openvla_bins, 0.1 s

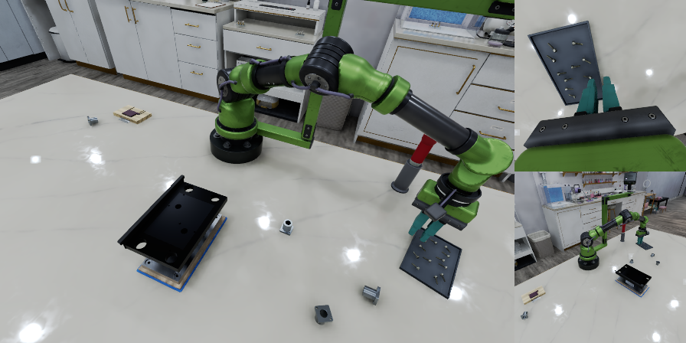R 372 137 575, -7 74 67, -75 -48 45, 14. Camera 500, 6 -74 -67

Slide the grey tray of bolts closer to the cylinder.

128 131 132 128 129 127 25
